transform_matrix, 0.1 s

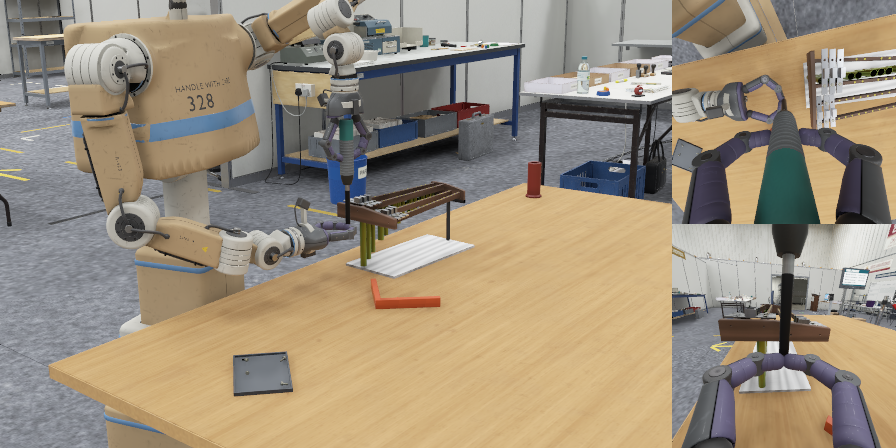R 353 103 124, 42 91 1, 91 -42 0, 0, tips 0 -7 130, 0 6 130. L 351 100 271, 0 0 -100, 43 90 0, 24, tips 0 21 130, 0 -19 131. Base. Camera 1088 -1554 640, -40 87 -27, 91 41 -3
right matrix: -0.004 0.908 0.419 0.353 -0.004 -0.419 0.908 0.103 1.000 0.002 0.006 0.124; gripper: 0.000; thumb: 0.000 -0.007 0.130; index: 0.000 0.006 0.130
left matrix: -0.905 0.425 0.000 0.351 0.425 0.905 0.003 0.100 0.001 0.003 -1.000 0.271; gripper: 0.024; thumb: 0.000 0.021 0.130; index: 0.000 -0.019 0.131
base: 0.000 0.000 0.000

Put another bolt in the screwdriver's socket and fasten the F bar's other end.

left matrix: -0.904 0.427 0.002 0.351 0.427 0.904 0.005 0.099 0.001 0.005 -1.000 0.271; gripper: 0.009; thumb: 0.000 0.008 0.122; index: 0.000 0.002 0.119
